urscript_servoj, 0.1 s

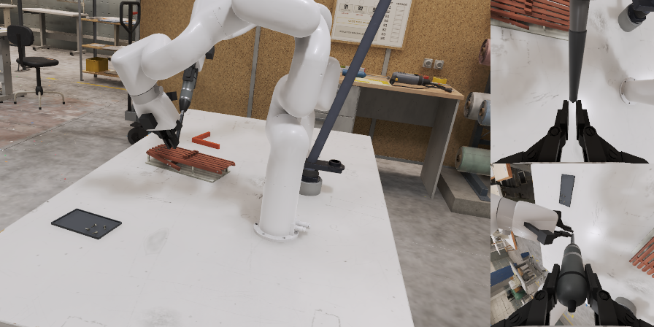R joints 55 -2 -11 111 40 51 19, 396 128 352, -6 64 -76, 7 -76 -65, 35. L joints -18 -7 10 130 22 82 -114, 392 288 201, -32 -41 -86, -95 19 26, 10. Camera -16 1429 593, 15 -93 -35, -97 -20 10
servoj([0.9684, -0.0292, -0.1919, 1.9293, 0.6945, 0.8876, 0.3273]) # right
rq_move(154) # right
servoj([-0.3184, -0.1260, 0.1821, 2.2672, 0.3918, 1.4225, -1.9834]) # left
rq_move(226) # left

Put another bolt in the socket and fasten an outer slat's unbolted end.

servoj([0.9638, -0.0404, -0.1950, 1.9237, 0.6859, 0.9033, 0.3340]) # right
rq_move(198) # right
servoj([-0.3184, -0.1250, 0.1818, 2.2675, 0.3922, 1.4230, -1.9834]) # left
rq_move(225) # left
